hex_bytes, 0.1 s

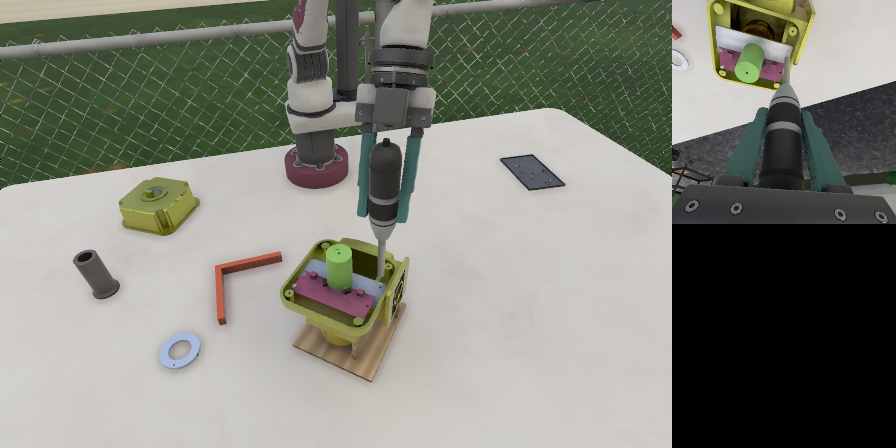R 46 283 352, -11 91 -40, 96 -1 -29, 36. Camera 561, -2 65 76, 100 4 0

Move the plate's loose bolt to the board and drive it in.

81180081C800800800FFF
